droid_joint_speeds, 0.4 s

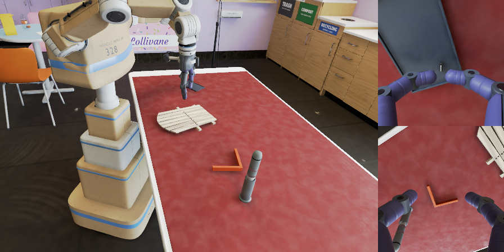R joints 125 11 -127 63 -74 44 49, 497 -215 340, 5 7 -100, 0 100 7, 64, tips 0 -40 146, 0 41 146. L joints 84 71 -118 83 -55 2 148, 309 546 33, 0 0 -100, -71 -70 0, 10, tips 0 14 130, 0 -13 131. Torso joints 526. Base. Camera 697 -1060 758, -18 81 -56, 97 25 6

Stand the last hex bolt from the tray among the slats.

[0.00, 0.00, 0.00, 0.00, 0.00, 0.00, 0.00, 0.49, 0.000, 0.000, 0.000, 0.000, 0.000, 0.000, -0.02, -0.02, 0.00, -0.02, 0.02, 0.00, 0.00, 0.93, 0.000, 0.000, 0.000, 0.000, 0.003, 0.000, 0.000, 0.000, 0.000, 0.000]
